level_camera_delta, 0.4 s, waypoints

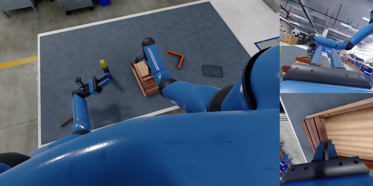R 83 797 465, 15 93 -35, -36 38 85, 15. L -178 641 348, 86 -40 32, 28 -17 -95, 30. Base. Camera 880, 0 93 37, 100 0 0

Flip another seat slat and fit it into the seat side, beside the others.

R496505499495499498493 L500500500500500500500 B500500500
